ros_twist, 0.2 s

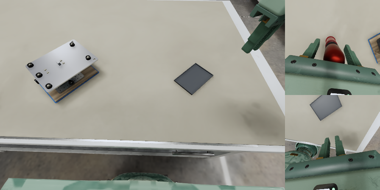R 476 -261 236, 0 0 -100, 43 -90 0, 16. L 466 636 121, 28 3 -96, 10 -100 0, 70. Base. Camera 198 2 455, 51 1 -86, 3 -100 0

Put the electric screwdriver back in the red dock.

right_twist: {linear: {x: 0.000, y: 0.000, z: 0.000}, angular: {x: 0.00, y: 0.00, z: 0.00}}
right_gripper: {position: 0.016}
left_twist: {linear: {x: -0.003, y: 0.001, z: 0.045}, angular: {x: 0.00, y: 0.00, z: 0.00}}
left_gripper: {position: 0.070}
cmd_vel: {linear: {x: 0.000, y: 0.000}, angular: {z: 0.00}}
